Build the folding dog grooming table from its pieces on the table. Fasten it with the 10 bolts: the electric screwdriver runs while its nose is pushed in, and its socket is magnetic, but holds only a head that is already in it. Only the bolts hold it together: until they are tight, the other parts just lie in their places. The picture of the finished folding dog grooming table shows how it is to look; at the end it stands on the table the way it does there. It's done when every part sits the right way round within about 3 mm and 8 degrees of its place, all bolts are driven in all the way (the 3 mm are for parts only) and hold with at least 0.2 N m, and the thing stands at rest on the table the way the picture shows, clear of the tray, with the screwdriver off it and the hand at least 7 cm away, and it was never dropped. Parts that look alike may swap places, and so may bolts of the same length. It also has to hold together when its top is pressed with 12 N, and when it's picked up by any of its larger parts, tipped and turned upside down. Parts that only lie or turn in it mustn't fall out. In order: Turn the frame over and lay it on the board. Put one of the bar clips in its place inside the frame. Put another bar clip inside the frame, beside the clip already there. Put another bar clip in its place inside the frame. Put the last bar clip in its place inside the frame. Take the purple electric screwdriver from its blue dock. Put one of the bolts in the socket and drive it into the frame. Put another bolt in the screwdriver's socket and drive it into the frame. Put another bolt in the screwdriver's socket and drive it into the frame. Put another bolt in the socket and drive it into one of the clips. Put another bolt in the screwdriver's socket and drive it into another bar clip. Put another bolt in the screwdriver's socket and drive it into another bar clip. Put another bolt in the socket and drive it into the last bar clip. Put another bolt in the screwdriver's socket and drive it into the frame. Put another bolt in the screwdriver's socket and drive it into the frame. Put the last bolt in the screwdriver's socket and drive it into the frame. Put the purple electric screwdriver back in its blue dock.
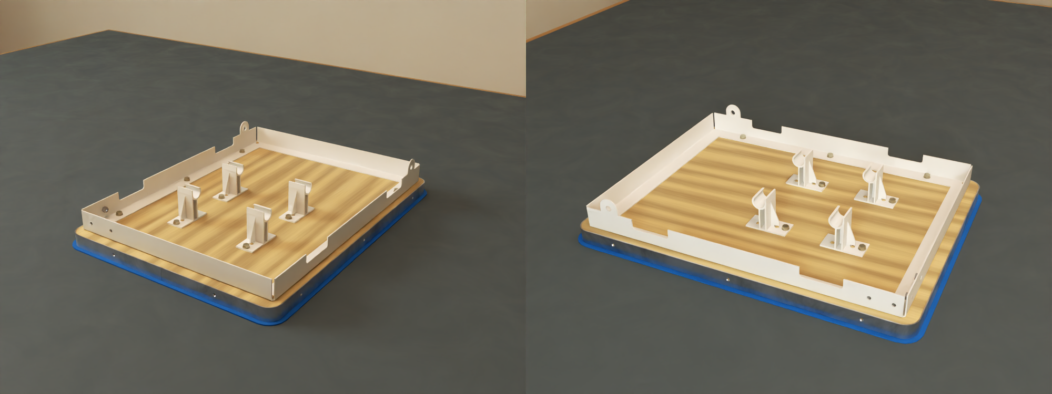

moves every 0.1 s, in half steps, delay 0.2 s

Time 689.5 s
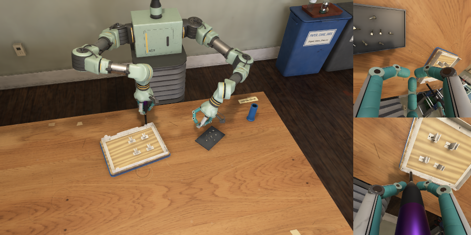C546 R460749499497600499404497473024t500478644i517509644m483509644e393681513 L530764486454587484491477403011t500514633i512494633m488493632e591716558

Rt502525485 L524516481538414468500
Rt502525485 L524522481531412467500
Rt502525486 L523532483527414466500
Rt502525486 L522546486520418467500
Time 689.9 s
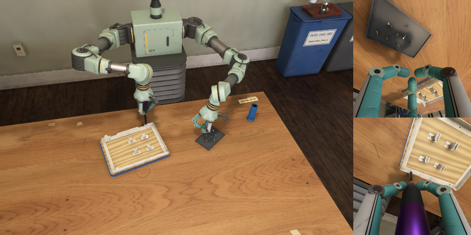C546 R460749499497600499404497473024t500478644i517509644m483509644e393681513 L535767482476597492538502407011t500514633i512494633m488493632e583710549

Rt502525486 L517554488514436472500
Rt502525485 L510556493
Rt502525485 L504548498501486493500
Rt502525486 L501532502
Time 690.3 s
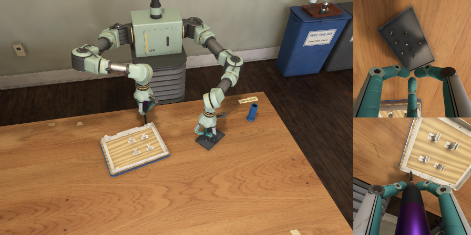C546 R460749499497600499404497473024t500478644i517509644m483509644e393681513 L539775479497600500577502437011t500514633i512494633m488493632e574709543

Rt502525486 L499520503
Rt502525486
Rt502525485 L499502503
R499496503t502525485
